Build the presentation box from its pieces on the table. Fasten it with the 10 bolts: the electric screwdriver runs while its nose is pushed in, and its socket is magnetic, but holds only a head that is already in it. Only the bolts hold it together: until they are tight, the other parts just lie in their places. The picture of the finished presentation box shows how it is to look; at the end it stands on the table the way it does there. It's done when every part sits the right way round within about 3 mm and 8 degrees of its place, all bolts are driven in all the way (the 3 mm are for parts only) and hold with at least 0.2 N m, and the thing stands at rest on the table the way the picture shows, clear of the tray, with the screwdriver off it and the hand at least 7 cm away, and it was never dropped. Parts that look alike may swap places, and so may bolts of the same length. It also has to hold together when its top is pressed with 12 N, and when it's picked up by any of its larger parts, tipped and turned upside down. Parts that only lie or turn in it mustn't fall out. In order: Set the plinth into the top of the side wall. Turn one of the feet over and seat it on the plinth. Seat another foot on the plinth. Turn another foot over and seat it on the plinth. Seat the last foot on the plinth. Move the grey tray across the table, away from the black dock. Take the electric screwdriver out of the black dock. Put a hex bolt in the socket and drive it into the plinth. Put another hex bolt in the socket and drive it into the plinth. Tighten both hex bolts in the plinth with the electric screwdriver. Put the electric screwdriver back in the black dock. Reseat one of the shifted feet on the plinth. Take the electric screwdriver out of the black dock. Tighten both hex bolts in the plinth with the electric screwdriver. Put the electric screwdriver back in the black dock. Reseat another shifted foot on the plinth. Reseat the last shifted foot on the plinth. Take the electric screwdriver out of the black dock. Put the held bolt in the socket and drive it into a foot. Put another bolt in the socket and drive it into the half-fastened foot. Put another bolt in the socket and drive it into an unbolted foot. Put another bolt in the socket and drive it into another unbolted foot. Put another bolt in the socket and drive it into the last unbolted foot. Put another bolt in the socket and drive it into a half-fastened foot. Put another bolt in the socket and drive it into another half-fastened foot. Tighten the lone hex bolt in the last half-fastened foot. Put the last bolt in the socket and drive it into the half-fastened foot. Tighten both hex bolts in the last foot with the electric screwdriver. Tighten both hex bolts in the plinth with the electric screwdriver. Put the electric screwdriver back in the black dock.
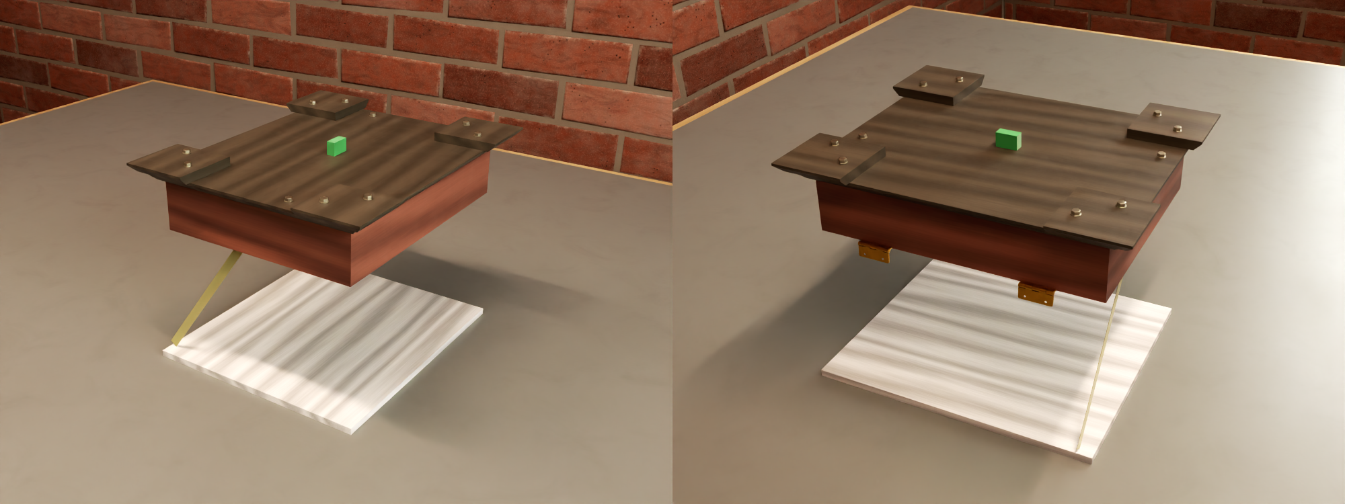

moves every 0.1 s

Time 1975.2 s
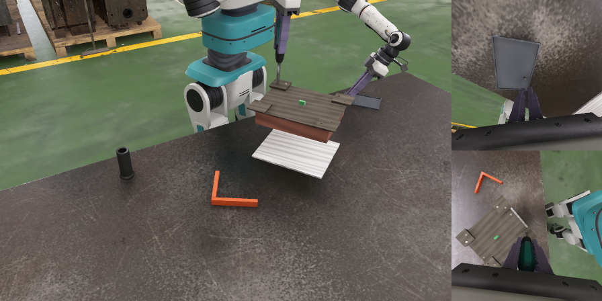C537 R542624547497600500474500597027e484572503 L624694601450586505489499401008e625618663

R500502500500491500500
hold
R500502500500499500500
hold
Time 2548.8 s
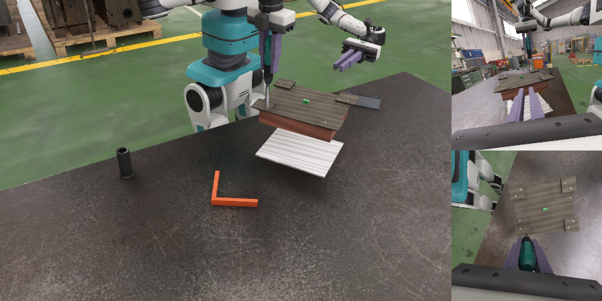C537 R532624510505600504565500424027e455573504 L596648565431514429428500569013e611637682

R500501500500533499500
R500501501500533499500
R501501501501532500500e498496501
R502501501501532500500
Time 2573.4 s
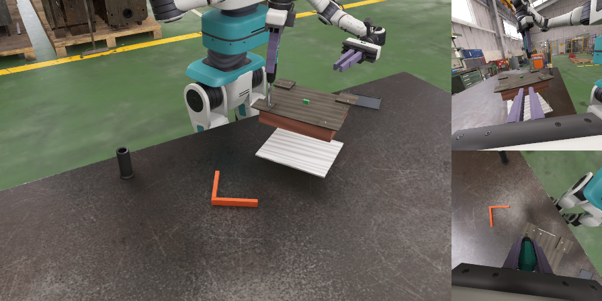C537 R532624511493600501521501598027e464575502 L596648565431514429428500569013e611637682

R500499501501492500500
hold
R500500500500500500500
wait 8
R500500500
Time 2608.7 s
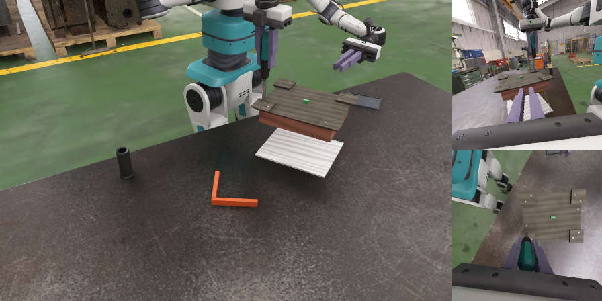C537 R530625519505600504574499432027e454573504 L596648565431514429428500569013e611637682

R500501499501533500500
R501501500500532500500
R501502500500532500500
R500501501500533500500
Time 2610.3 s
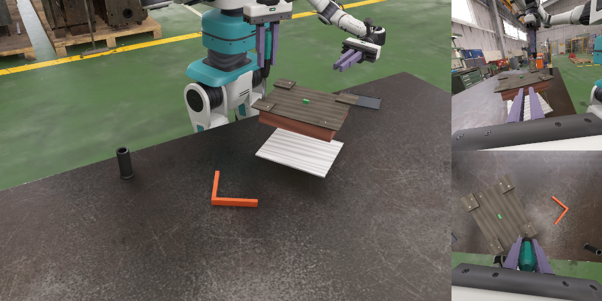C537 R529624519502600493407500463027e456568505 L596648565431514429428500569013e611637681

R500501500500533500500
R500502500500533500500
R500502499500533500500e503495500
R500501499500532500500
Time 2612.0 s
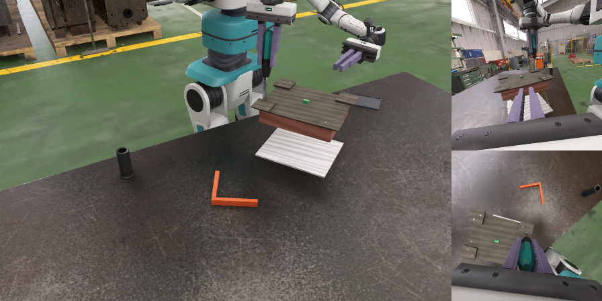C537 R529624519497600494407499537027e460565505 L596648565431514429428500569013e611637681

R500497500501467502500e500500500
R499499500502457503500
R499499500502453503500
R500500500502452503500
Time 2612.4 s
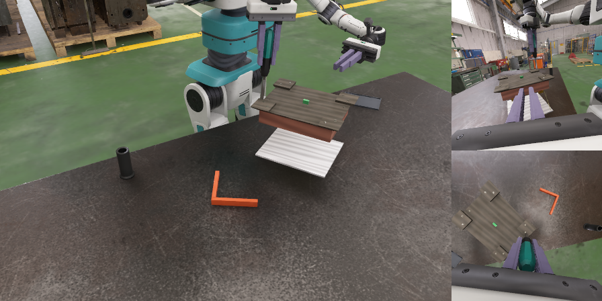C537 R529623519496600495403495477027e460566504 L596648565431514429428500569013e611637681

R500499500502451503500e501501499
R500499500503451503500
R500499500503451502500
R500500501503450502500
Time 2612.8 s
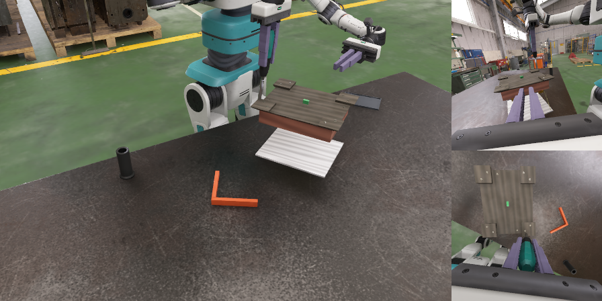C537 R529623519496600496445494417027e460568504 L596648565431514429428500569013e611637681

R500499501503450502500e501502500
R500499500503451502500
R500499500503451502500
R499499500503451502500
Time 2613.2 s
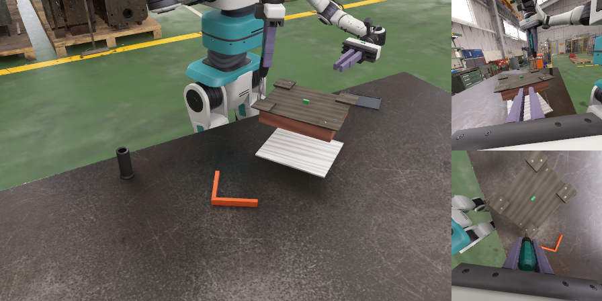C537 R529623519496600497518498402027e461570504 L596648565431514429428500569013e611637682

R499499500503451502500e501501499
R500499500503451502500
R501499500503451502500
R500500500503451501500
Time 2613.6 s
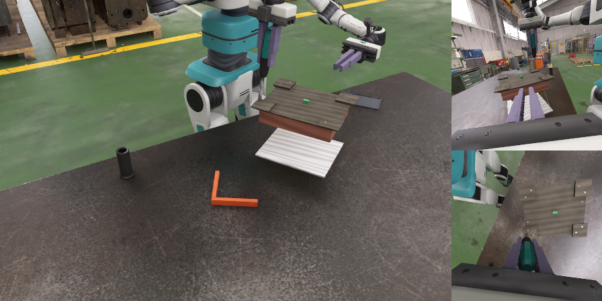C537 R530623519495600498580503440027e462571503 L596648565431514429428500569013e611637681

R500499500503450501500e500502500
R499499500503450502500
R500499500503451502500
R500500500504451501500
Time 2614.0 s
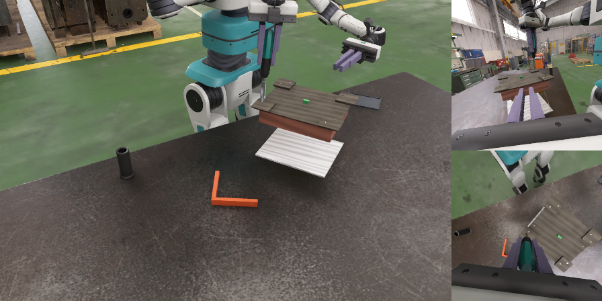C537 R530623519494600499599506512027e462573503 L596648565431514429428500569013e611637682

R500499500504451501500e501501499
R500499500503451501500
R500499501503451500500
R500499501504451500500
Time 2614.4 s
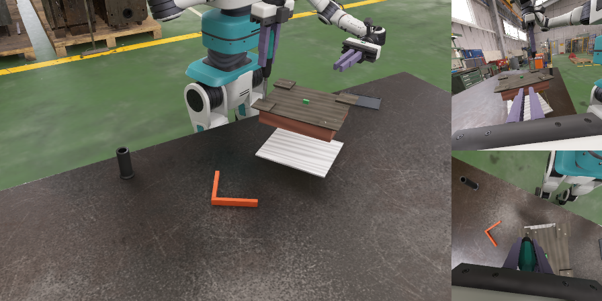C537 R530624519494600500564504577027e463574503 L596648565431514429428500569013e611637681

R500499500504452501500e501502500
R500500500503462501500 Le500500500
R500499499501475500500
R500500500501487499500
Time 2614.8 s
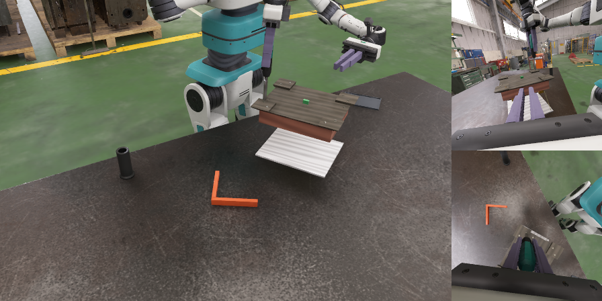C537 R530623519493600500511501599027e463574502 L596647565431514428428500569013e611636681

R500501500
R501500500500499500500
hold
R500500500
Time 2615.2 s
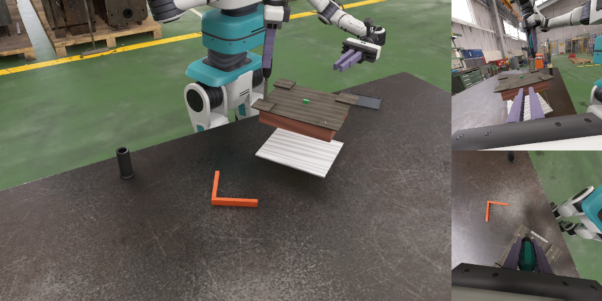C537 R530624519493600500507500600027e463575502 L596648565431514429428500569013e611637681

hold
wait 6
R500500500
R500502500500503500500
R500502500500515500500
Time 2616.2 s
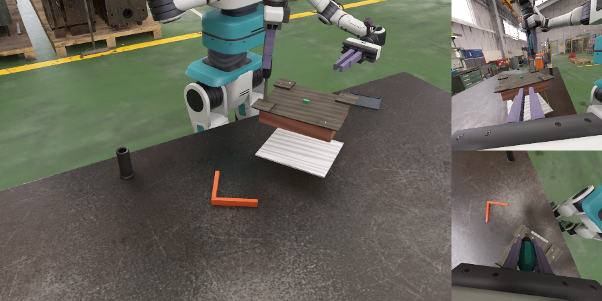C537 R530624519493600500509500600027e463575502 L596648565431514429428500569013e611637681

R500502501500527500500
R500502501500533500500
R500501501500533500500
R499502500501533500500
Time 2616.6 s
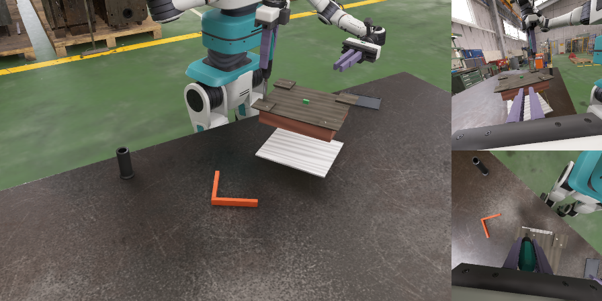C537 R530624519494600503552501585027e462575503 L596648565431514429428500569013e611637681

R499502499501533500500
R499502499500533500500
R500502500500533500500
R500501500500533500500
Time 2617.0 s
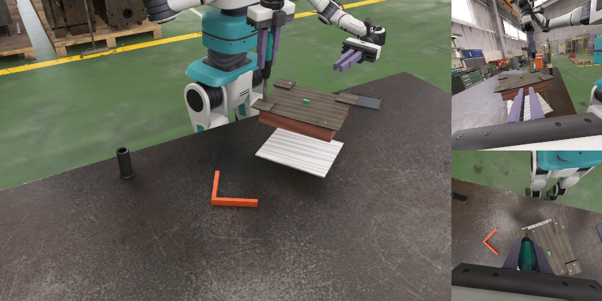C537 R530625519497600506587500549027e459576503 L596648565431514429428500569013e611637681

R500501500500533500500e494497501
R500502501500533500500
R500502501500533500500
R500502501500533500500
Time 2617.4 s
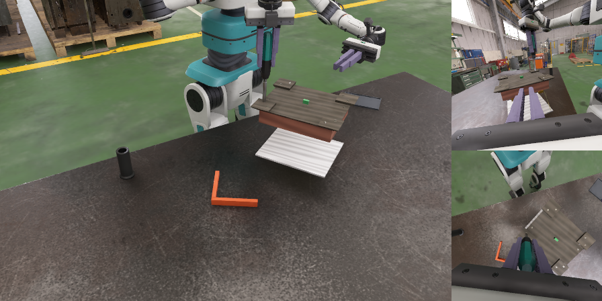C537 R530624519500600506600499501027e457575503 L596648565431514429428500569013e611637681

R500502501501533500500
R500502501501533500500
R500502500501533500500e494497502
R499501499501533500500
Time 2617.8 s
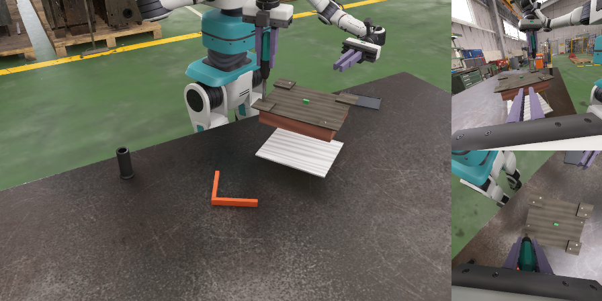C537 R530625519504600506588499453027e455574504 L596648565431514429428500569013e611637681

R499501499500534500500
R500502500500533501500
R500502500500533501500
R500502501500533500500
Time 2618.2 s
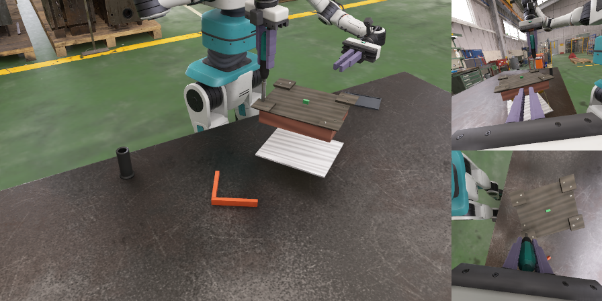C537 R530624518506600503554500416027e453574504 L596648565431514429428500569013e611637681

R500502501500533500500
R500502501501533500500e498496501
R500502501501533500500
R500502501500533500500
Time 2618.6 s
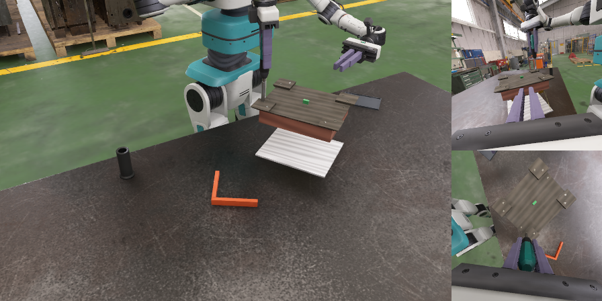C537 R529624518507600500506500400027e453572505 L596648565431514429428500569013e611637681

R499502501500533500500
R500501500500533500500
R500501500501533500500
R500501499500533500500
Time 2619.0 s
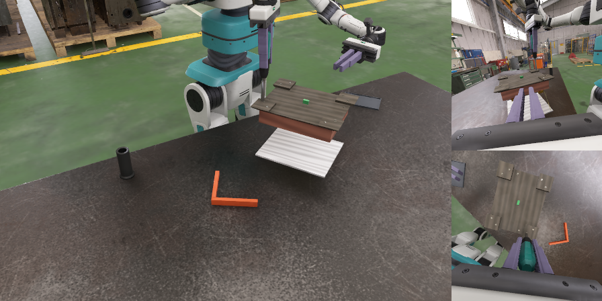C537 R529624519506600497457500410027e454572505 L596648565431514429428500569013e611637681

R501501499500533500500e503495500
R501501499500533500500
R501501500500533500500
R500501500500533500500
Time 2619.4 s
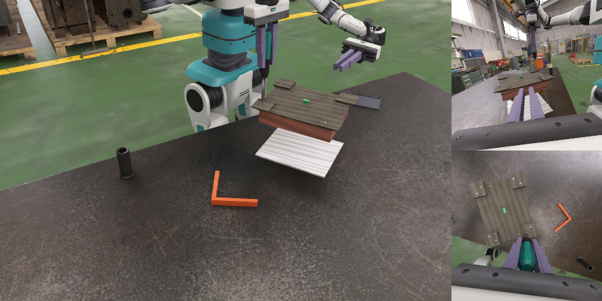C537 R529624519504600494418500442027e455570505 L596648565431514429428500569013e611637681

R500502500500533500500
R500502500499533500500e503495500
R499501500499532500500
R499501499500532500500
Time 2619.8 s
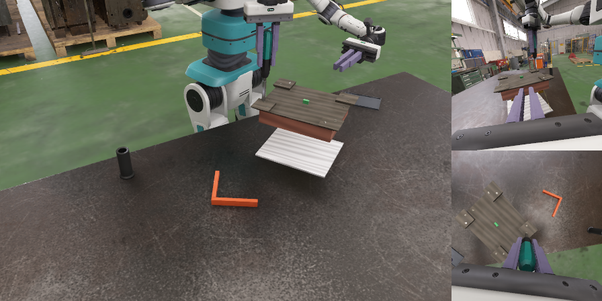C537 R529624519501600493401500489027e457568505 L596648565431514429428500569013e611637681

R499501499500533500500
R499502499500533500500
R500502499500529500500
R500502499500517501500
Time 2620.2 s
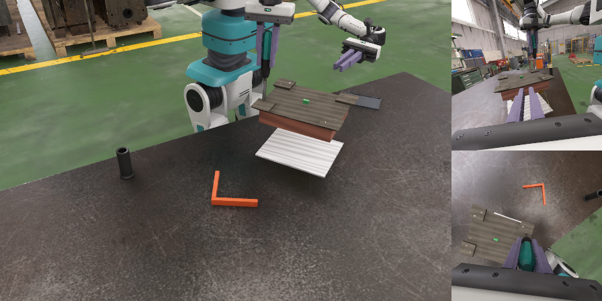C537 R529624519498600494407500536027e459568504 L596648565431514429428500569013e611637682

hold
R499502500499501500500
hold
hold
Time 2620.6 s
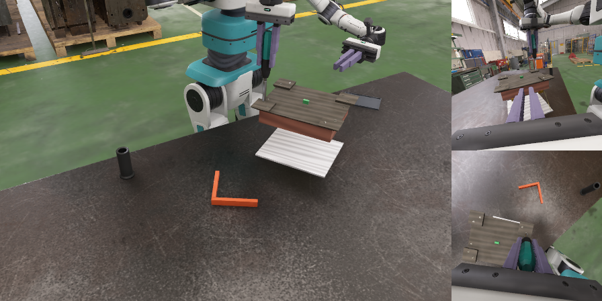C537 R529625519498600493409500542027e459567504 L596648565431514429428500569013e611637682

R500502499
R500501499
R500500500
R500498500500497500500
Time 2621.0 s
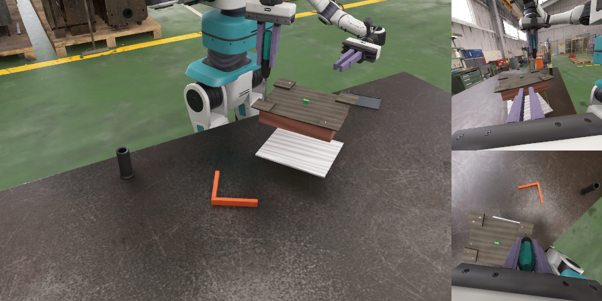C537 R529624519497600493409500542027e459567504 L596648565431514429428500569013e611637681

R500497500500494501500e500496501
R500496500501485501500
R501497500501471502500
R500499500502459502500
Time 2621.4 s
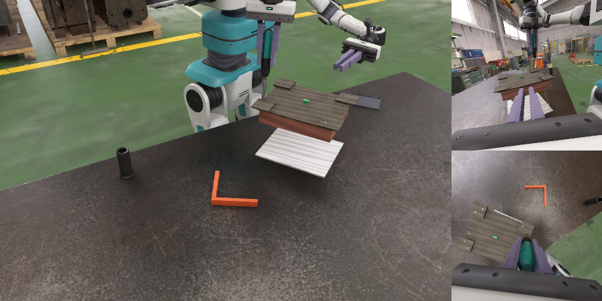C537 R529624519497600494402498518027e460567505 L596648565431514429428500569013e611637682

R500500500502454503500
R500499500502452503500e501501499
R501499500502451503500
R501499500503451502500
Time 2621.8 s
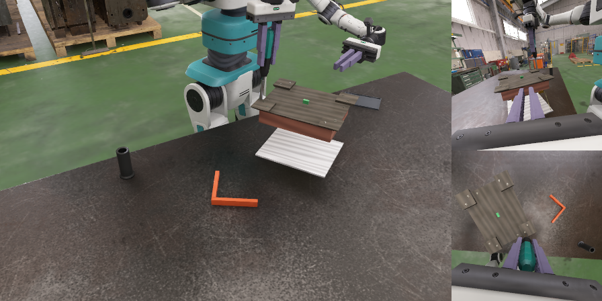C537 R529624518496600495415494447027e460568504 L596647565431514429428500569013e611637681

R500499500503451502500
R500499500503451502500e501501500
R500500500502450503500
R500499501502450502500
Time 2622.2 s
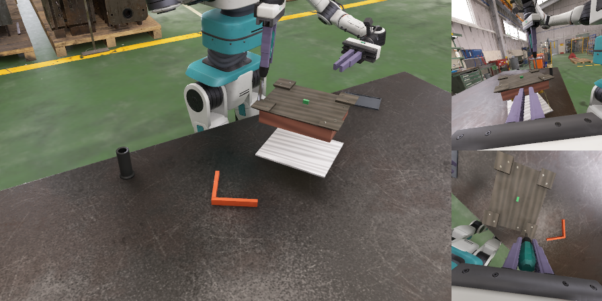C537 R529624518496600496475495403027e461570504 L596648565431514429428500569013e611637681

R500499501503451502500
R500500500503451502500
R500500500503451502500e501501500
R500499500503451502500
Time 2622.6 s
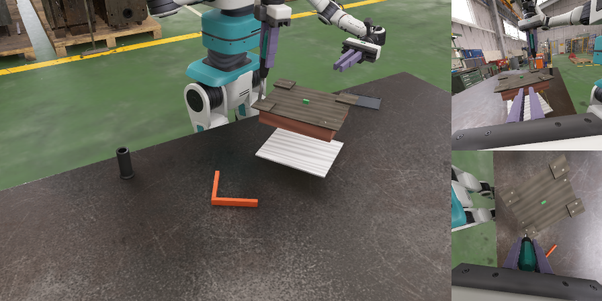C537 R530624518495600497548500412027e461572503 L596648565431514429428500569013e611637682

R500498500503450502500
R500498500503450502500
R500499500503451502500
R500499500503451501500e501501499
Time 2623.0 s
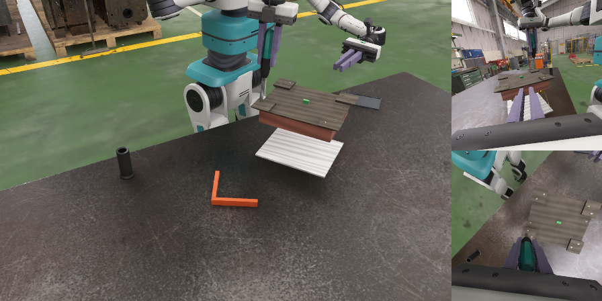C537 R530623518494600498595505470027e462573503 L596648565431514429428500569013e611637682

R500499500504451501500
R499499500504451501500
R500500500503450501500
R500499500503450501500e502501500
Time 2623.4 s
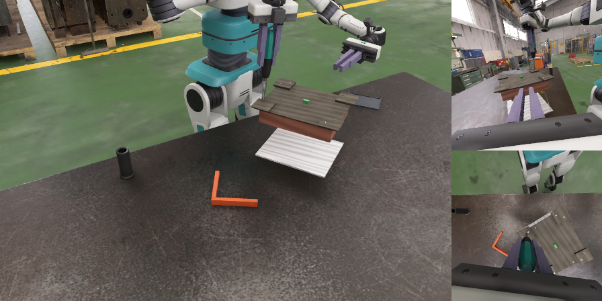C537 R530623518494600499590505544027e463575502 L596648565431514429428500569013e611637681

R500499500503451501500
R500499500504451501500e499495501
R500499500504452500500
R500499500503459500500
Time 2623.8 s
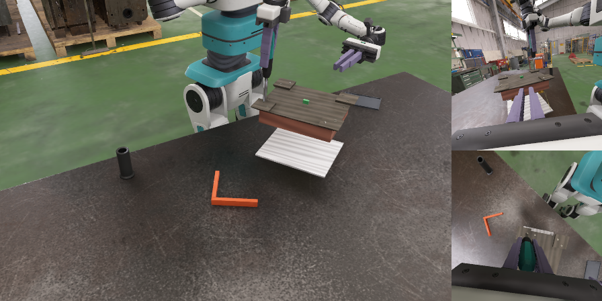C537 R530623519493600501536502593027e463574503 L596648565431514429428500569013e611637682

R500500500502471500500e500500499
R501500500501483500500
R500500500500493500500
hold
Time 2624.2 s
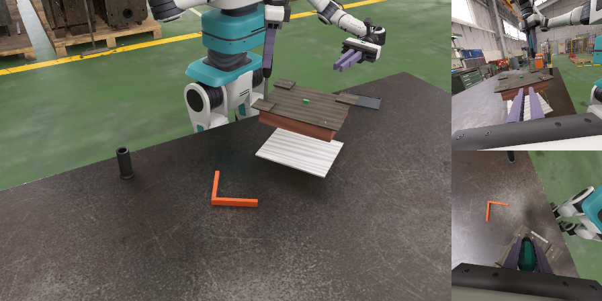C537 R530624519493600500507500600027e463574502 L596648565431514429428500569013e611637681

hold
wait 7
R500500500
R500501500
R500502500
